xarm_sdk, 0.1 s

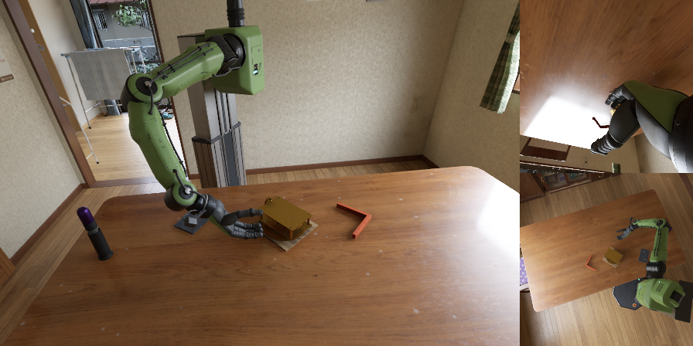R 374 -502 938, 87 49 -5, -16 17 -97, 80, tips 15 0 124, 21 94 126, 4 94 126, -12 95 122. Base. Camera 671 -997 1440, -42 75 -51, 89 46 -6
arm.set_servo_cartesian([373.6, -501.8, 938.3, -93.2, 13.1, -61.0])
arm.set_gripper_position(704)
arm.move_thumb(15.3, -0.5, 124.1)
arm.move_index(20.9, 93.9, 125.6)
arm.move_middle(4.1, 94.2, 125.5)
arm.move_ring(-12.5, 95.3, 121.8)
base.move(0.0, 0.0, 0.0)

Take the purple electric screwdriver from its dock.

arm.set_servo_cartesian([375.5, -516.5, 925.9, -93.8, 15.2, -70.2])
arm.set_gripper_position(707)
arm.move_thumb(15.4, -0.7, 124.1)
arm.move_index(21.0, 93.8, 125.3)
arm.move_middle(4.1, 94.4, 125.5)
arm.move_ring(-12.5, 95.1, 121.8)
base.move(0.2, 0.0, 0.0)
